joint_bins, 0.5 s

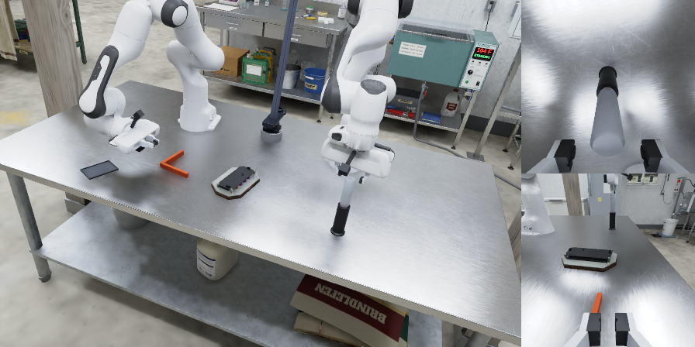R joints 5 31 -24 133 77 99 15, 485 -300 123, 0 99 -14, 100 0 1, 12. L joints -30 -7 23 144 4 42 -20, 514 419 222, 1 0 -100, -17 -98 0, 58. Camera 1554 472 842, -80 -26 -54, -36 93 8

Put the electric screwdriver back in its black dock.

128 128 128 128 128 128 128 38 130 117 126 122 132 145 125 184
